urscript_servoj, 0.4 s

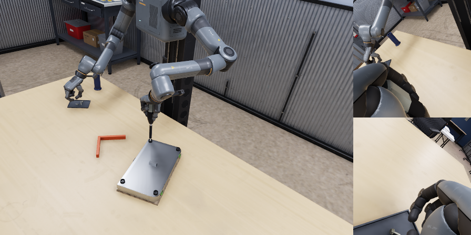R joints 8 29 -46 92 -5 -50 55, 527 -136 33, 2 1 -100, 100 6 2, 2, tips 17 33 107, 25 60 109, 6 43 74, -13 40 66. L joints -13 63 7 107 100 -90 -87, 374 406 191, -1 0 -100, 9 100 0, 25, tips 17 -28 123, 26 -70 124, 6 -69 125, -14 -43 57. Torso joints 772. Base. Camera 923 1168 848, -55 -60 -57, -77 63 9
servoj([0.1325, 0.5058, -0.7963, 1.6035, -0.0856, -0.8646, 0.9546]) # right
rq_move(249) # right
set_thumb([0.017, 0.033, 0.107]) # right
set_index([0.025, 0.060, 0.109]) # right
set_middle([0.006, 0.043, 0.074]) # right
set_ring([-0.013, 0.040, 0.066]) # right
servoj([-0.2187, 1.0946, 0.1181, 1.8652, 1.7436, -1.5678, -1.5112]) # left
rq_move(189) # left
set_thumb([0.017, -0.028, 0.123]) # left
set_index([0.026, -0.070, 0.124]) # left
set_middle([0.006, -0.069, 0.125]) # left
set_ring([-0.014, -0.043, 0.057]) # left
set_torso([0.772])
set_base([0.000, 0.000, 0.0000])

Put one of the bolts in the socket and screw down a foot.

rq_move(248) # right
set_thumb([0.017, 0.032, 0.107]) # right
set_middle([0.006, 0.043, 0.075]) # right
servoj([-0.2177, 1.0902, 0.1108, 1.8608, 1.7374, -1.5635, -1.5163]) # left
rq_move(229) # left
set_thumb([0.021, -0.062, 0.109]) # left
set_index([0.024, -0.049, 0.118]) # left
set_middle([0.006, -0.052, 0.118]) # left
set_ring([-0.013, -0.043, 0.057]) # left
set_base([0.000, 0.000, 0.0001])
